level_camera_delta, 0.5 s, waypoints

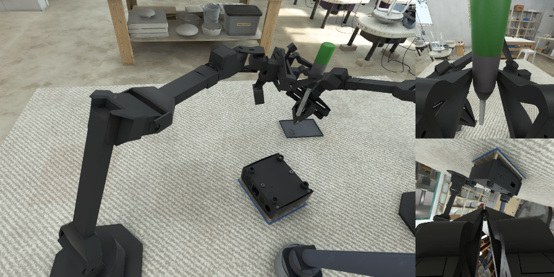R 308 487 546, -52 25 -82, 83 38 -41, 2. L 288 303 520, 99 14 -4, -4 1 -100, 32. Camera 625, 3 73 68, 100 -5 0

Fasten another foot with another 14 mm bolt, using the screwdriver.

R496483498453504481498 L500499500500500500496
